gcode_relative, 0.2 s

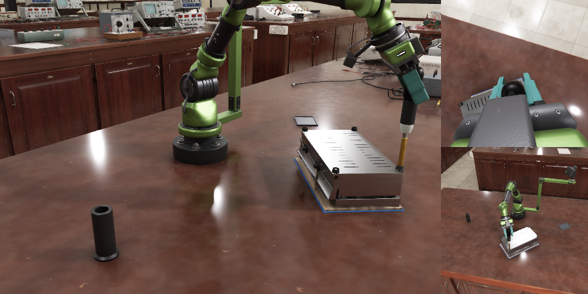R 583 32 273, 45 28 -85, 50 -86 -2, 39. Camera 789 -906 479, -58 74 -35, 79 62 0

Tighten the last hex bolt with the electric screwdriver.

G91 G1 X0.0 Y0.0 Z0.0 A0.0 B0.0 C0.0 S29.2
